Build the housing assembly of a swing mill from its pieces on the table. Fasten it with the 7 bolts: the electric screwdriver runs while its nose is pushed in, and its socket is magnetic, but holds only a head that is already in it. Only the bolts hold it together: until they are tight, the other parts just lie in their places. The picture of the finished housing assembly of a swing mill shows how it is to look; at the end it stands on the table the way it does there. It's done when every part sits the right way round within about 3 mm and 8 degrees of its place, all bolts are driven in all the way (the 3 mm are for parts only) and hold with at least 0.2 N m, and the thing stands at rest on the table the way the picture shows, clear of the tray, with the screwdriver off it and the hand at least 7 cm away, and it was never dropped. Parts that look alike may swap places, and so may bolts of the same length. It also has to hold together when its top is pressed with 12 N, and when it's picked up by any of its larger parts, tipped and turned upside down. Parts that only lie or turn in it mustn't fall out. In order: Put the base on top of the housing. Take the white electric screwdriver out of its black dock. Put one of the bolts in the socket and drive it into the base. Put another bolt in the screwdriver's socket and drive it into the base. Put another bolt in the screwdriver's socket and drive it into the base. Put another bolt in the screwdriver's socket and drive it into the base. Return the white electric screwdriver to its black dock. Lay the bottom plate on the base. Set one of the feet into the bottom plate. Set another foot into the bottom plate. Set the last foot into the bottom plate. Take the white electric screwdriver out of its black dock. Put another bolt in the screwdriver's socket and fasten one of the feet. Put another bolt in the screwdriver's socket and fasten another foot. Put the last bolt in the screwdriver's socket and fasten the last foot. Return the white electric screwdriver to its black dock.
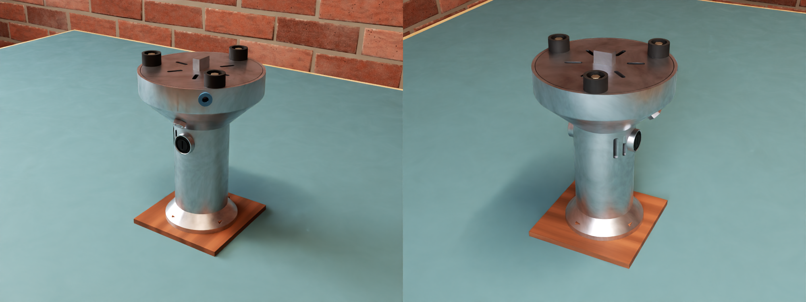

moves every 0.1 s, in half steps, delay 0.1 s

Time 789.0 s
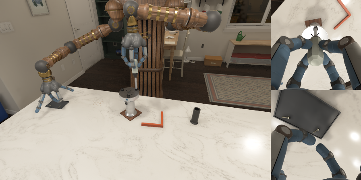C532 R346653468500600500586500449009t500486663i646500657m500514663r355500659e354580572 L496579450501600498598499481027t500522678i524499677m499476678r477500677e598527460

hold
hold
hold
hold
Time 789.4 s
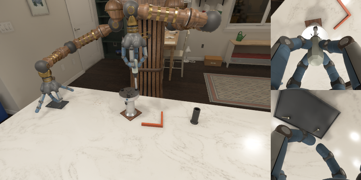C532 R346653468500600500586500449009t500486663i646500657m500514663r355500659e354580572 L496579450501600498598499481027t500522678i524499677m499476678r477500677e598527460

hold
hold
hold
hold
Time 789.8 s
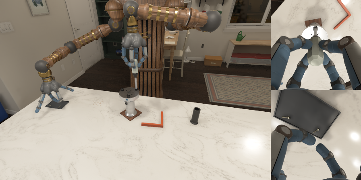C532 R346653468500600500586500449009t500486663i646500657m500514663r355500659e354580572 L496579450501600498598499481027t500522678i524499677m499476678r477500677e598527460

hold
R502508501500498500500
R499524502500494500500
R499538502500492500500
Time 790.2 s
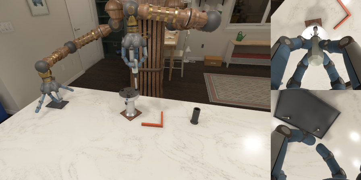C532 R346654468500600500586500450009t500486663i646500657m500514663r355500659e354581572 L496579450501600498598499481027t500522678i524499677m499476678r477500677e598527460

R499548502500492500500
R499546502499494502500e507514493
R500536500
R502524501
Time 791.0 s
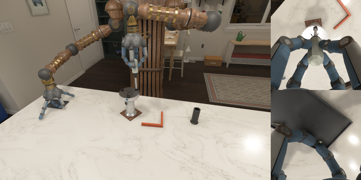C532 R346667468500600500589500455008t500486662i646500657m500514662r355500659e356586571 L496579450501600498598499481027t500522678i524499677m499476678r477500677e598527460

Rt500503501m500498501
Rt500504501m500496501
Rt500504501
Rt500504501m500496501 L503514502
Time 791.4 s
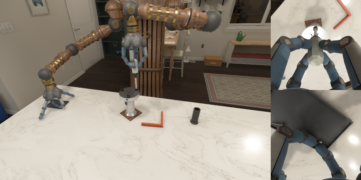C532 R345667468500600500589500455003t500489662i646500657m500511662r355500659e356586572 L496579450501600498598499481027t500522678i524500677m499476678r477500677e598527460

Rt500503501m500496501 L503512502
Rt500499500i499500501m500499499r499500499
Rt500501498i495500504m500496497r501500501
Ri493500506m500497496r503500503
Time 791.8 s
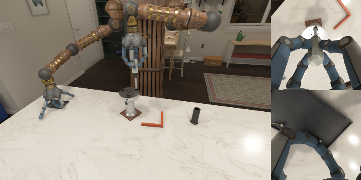C532 R345667468500600500589500455000t500492663i646500657m500509663r356500659e356586571 L496579450501600498598499481027t500522678i524500677m499476678r477500677e598527460

Rt500503499i492500506m500496498r504500503
Ri493500505r504500503
Ri493500505r503500503
Ri495500504r506500505
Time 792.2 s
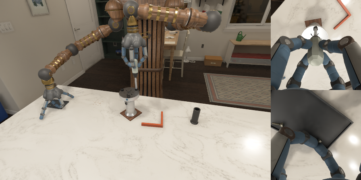C532 R345667468500600500589500455000t500492661i637500664m500509661r360500663e356586571 L496579450501600498598499481027t500522678i524500677m499476678r477500677e598527460

Ri494500504r507500505
R503500499i492500505r505500503
R503498499i492500505
R502496501i493500505m500497498r506500504
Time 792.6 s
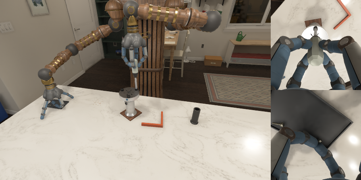C532 R345667468500600500589500455000t500492662i634500667m500509662r365500666e356586571 L496579450501600498598499481027t500522678i524500677m499476678r477500677e598527460

R500494500t500501499i495500504m500498499r507500504
R500494500i497500502r505500503
R502494501i499500501r502500501
Rt500501499
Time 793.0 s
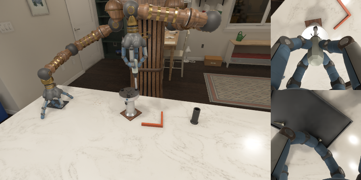C532 R345666468500600500589500455000t500492662i631500669m500508662r369500669e356585571 L496579450501600498598499481027t500522678i524500677m499476678r477500677e598527460

Rr499500500
Ri500500499
hold
Ri501500499 L503514502
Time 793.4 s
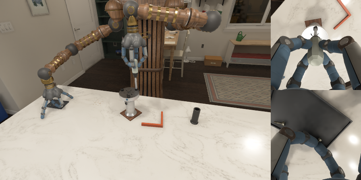C532 R345666468500600500589500455000t500492662i630500669m500508662r369500669e356585571 L496579450501600498598499481027t500522678i524500677m499476678r477500677e598527460

hold
hold
Rr500500499
hold
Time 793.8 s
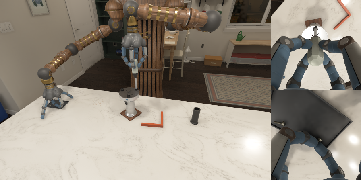C532 R345666468500600500589500455000t500492662i632500668m500508662r369500669e356585571 L496579450501600498598499481027t500522678i524500677m499476678r477500677e598527460

hold
hold
hold
hold
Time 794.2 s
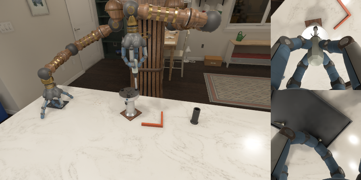C532 R345666468500600500589500455000t500492662i632500668m500508662r369500668e356585571 L496579450501600498598499481027t500522678i524500677m499476678r477500677e598527460

hold
hold
hold
hold
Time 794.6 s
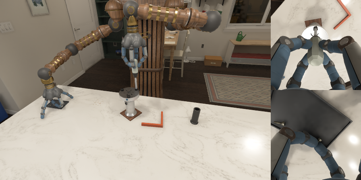C532 R345666468500600500589500455000t500492662i632500668m500508662r369500668e356585571 L496579450501600498598499481027t500522678i524500677m499476678r477500677e598527460

hold
hold
hold
hold
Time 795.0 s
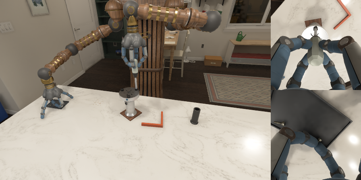C532 R345666468500600500589500455000t500492662i632500668m500508662r369500668e356585571 L496579450501600498598499481027t500522678i524500677m499476678r477500677e598527460

hold
hold
hold
hold
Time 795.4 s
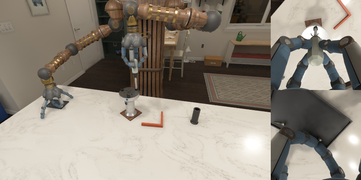C532 R345666468500600500589500455000t500492662i632500668m500508662r369500668e356585571 L496579450501600498598499481027t500522678i524500677m499476678r477500677e598527460

hold
hold
hold
hold
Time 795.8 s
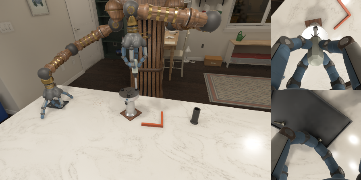C532 R345666468500600500589500455000t500492662i632500668m500508662r369500668e356585571 L496579450501600498598499481027t500522678i524500677m499476678r477500677e598527460

hold
hold
hold
hold
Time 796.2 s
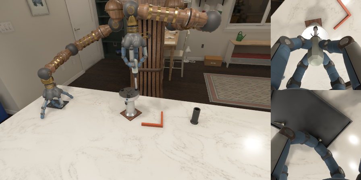C532 R345666468500600500589500455000t500492662i632500668m500508662r369500668e356585571 L496579450501600498598499481027t500522678i524500677m499476678r477500677e598527460

hold
hold
hold
hold
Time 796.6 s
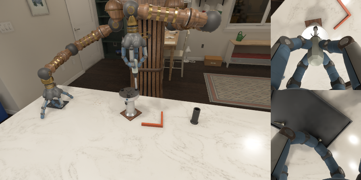C532 R345666468500600500589500455000t500492662i632500668m500508662r369500668e356585571 L496579450501600498598499481027t500522678i524500677m499476678r477500677e598527460

hold
hold
hold
hold
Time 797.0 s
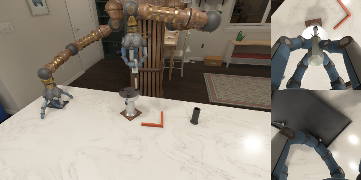C532 R345666468500600500589500455000t500492662i632500668m500508662r369500668e356585571 L496579450501600498598499481027t500522678i524500677m499476678r477500677e598527460

hold
hold
hold
hold
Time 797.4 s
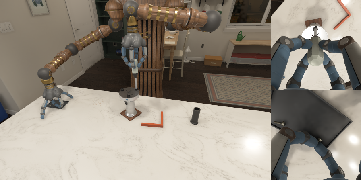C532 R345666468500600500589500455000t500492662i632500668m500508662r369500668e356585571 L496579450501600498598499481027t500522678i524500677m499476678r477500677e598527460

hold
L503512502
R503488499 L506484502
R503472499 L506444502502500501500e498470503
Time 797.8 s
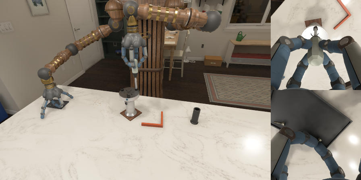C532 R345666468500600500589500455000t500492662i632500668m500508662r369500668e356585571 L496579450501600498598499481027t500522678i524500677m499476678r477500677e598527460

R509452501500502500500 L492420504t500477486e487434508
R518436503500506500500 L473414508e469416510
R529424503499514497500 L455428508
R540416501499524494500 L448444505e441464501
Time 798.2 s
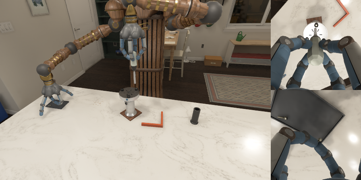C532 R347657467500600500588500453000t500492662i631500668m500508662r369500668e354582572 L494565450501600499598499481027t500523678i524500677m500476678r477501677e595515461

R549418500496530488500e493488503 L448460505501500503500
R552424499493530483500 L449466506m500532480
R546430500490526476500 L450470509e441484501
R541438504489524473500 L449470511
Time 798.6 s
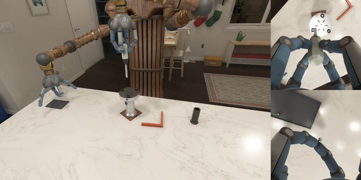C532 R357640467507600495576492436000t500492662i631500668m500508662r369500668e353579575 L482556451500600500598500481027t500523678i524500677m500476678r477501677e583509461

R535448505490524472500 L449470511
R537454503490522469500 L450472509
R536456501490522469500 L448470508e438484508
R538460502492522470500 L447470510
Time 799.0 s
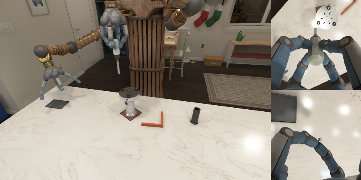C532 R365628468525596485560473425000t500492662i631500668m500508662r369500668e354584580 L470550453500600500598500481027t500523678i524500677m500476678r477501677e571505462

R538462502493522468500e511524512 L449468511
R538464502494520467500 L450468512
R538466502496520468500 L450466509
R538468502496518468500 L449466506e435484521
